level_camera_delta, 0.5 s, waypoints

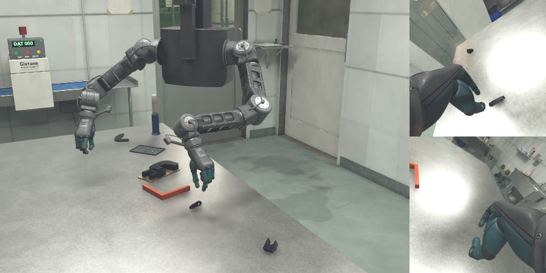R -481 589 1665, 0 100 1, -10 0 -100, 16, tips 17 25 106, 17 69 107, 6 43 74, -10 40 66. L -22 627 1405, 0 100 0, -61 0 79, 10, tips 15 -29 124, 15 -64 125, 6 -43 74, -10 -40 66. Base. Camera 700, 0 30 95, 100 1 0

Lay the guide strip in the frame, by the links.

R500500500499499501499i500500500m500501499r500500500 L486538489499501500500t500500500i500500500m500500500r500500499 B500500500
